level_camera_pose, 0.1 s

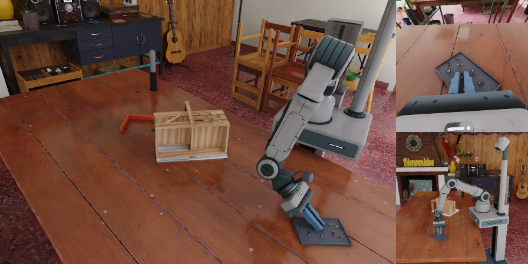R 391 661 582, 65 57 -50, -61 0 -80, 9. Base. Camera 679, 2 52 85, 100 -4 0
R598665395565557450439500420009 B500500500

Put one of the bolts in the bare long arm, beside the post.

R598666395565558451439500420006
